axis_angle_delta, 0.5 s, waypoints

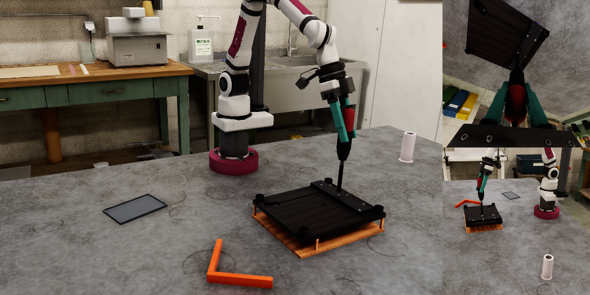R 442 101 232, 34 16 -93, -44 90 0, 34. Camera 1182 -538 537, -87 36 -34, 38 92 0

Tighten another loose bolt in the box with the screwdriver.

position: -0.1 0.0 -0.6; gripper: 0.0
